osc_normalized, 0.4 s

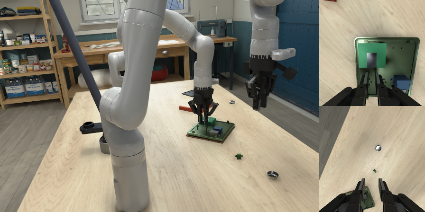R 477 -240 981, 0 0 -100, -87 -50 0, 30. L 388 50 818, -1 0 -100, 76 -65 0, 14. Camera 71 -945 1265, 12 93 -34, 99 -16 -7

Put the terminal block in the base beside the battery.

[0.033, -0.032, 0.001, 0.036, -0.017, 0.037, 0.29, 0.067, -0.063, 0.171, -0.003, -0.005, 0.053, 0.67]
